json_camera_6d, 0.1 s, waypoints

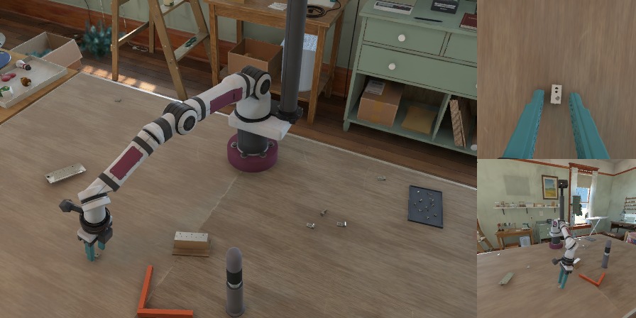R -378 244 1131, -23 64 73, 47 -59 66, 30. Camera 1718, -1 -75 -67
{"arm": {"position": [-0.378, 0.244, 1.131], "rotation": [-0.855, -0.491, 0.166, 0.466, -0.588, 0.661], "gripper": 0.030}}

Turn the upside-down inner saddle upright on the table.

{"arm": {"position": [-0.379, 0.253, 1.138], "rotation": [-0.853, -0.493, 0.170, 0.469, -0.584, 0.663], "gripper": 0.030}}
